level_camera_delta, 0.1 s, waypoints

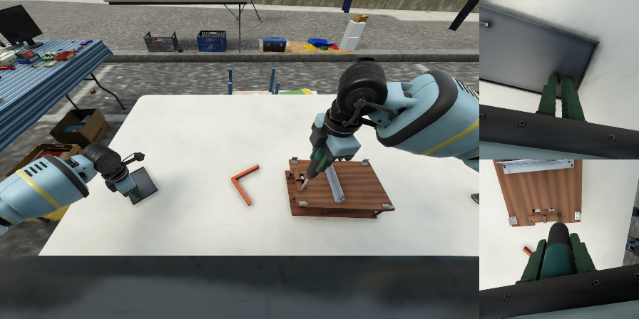R 210 365 280, 1 100 1, 12 1 -99, 33. L -393 589 304, 0 100 0, 68 0 -73, 9. Base. Camera 607, 0 78 62, 100 0 0

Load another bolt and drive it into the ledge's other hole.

R500499500500500500467 L496502495500496500501 B500500500
